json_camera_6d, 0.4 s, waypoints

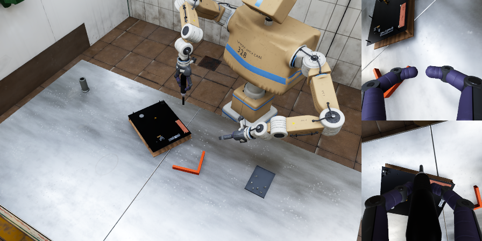R 14 -172 1550, 0 68 73, 71 52 -48, 22, tips 0 -19 145, 0 19 146. L 205 84 1488, -66 16 74, 74 -6 67, 11, tips 0 14 130, 0 -13 131. Base. Camera 1270, 0 -66 -75
{"right": {"position": [0.014, -0.172, 1.550], "rotation": [0.708, -0.518, 0.480, 0.706, 0.519, -0.482], "gripper": 0.022, "thumb": [0.000, -0.019, 0.145], "index": [0.000, 0.019, 0.146]}, "left": {"position": [0.205, 0.084, 1.488], "rotation": [-0.155, -0.985, 0.075, 0.737, -0.065, 0.673], "gripper": 0.011, "thumb": [0.000, 0.014, 0.130], "index": [0.000, -0.013, 0.131]}, "base": [0.000, 0.000, 0.000]}

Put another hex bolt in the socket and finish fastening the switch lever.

{"right": {"position": [-0.025, -0.185, 1.565], "rotation": [0.712, -0.514, 0.479, 0.703, 0.525, -0.480], "gripper": 0.007, "thumb": [0.000, 0.009, 0.130], "index": [0.000, -0.021, 0.122]}, "left": {"position": [0.251, 0.146, 1.436], "rotation": [-0.033, -0.913, 0.407, 0.896, 0.153, 0.416], "gripper": 0.012, "thumb": [0.000, 0.014, 0.130], "index": [0.000, -0.013, 0.131]}, "base": [0.000, 0.000, 0.000]}
